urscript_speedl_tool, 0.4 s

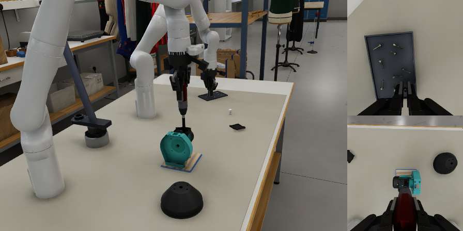R 8 335 975, 0 100 0, -40 0 -92, 30. L 177 566 1629, -1 100 0, 41 0 -91, 6. Camera 605, -2 39 92, 100 6 0

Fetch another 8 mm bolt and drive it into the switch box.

speedl(in_tool([0.000, 0.000, 0.000, 0.00, 0.00, 0.00]), a=5) # right
rq_move(254) # right
speedl(in_tool([0.001, 0.001, 0.020, -0.01, 0.00, -0.35]), a=5) # left
rq_move(254) # left
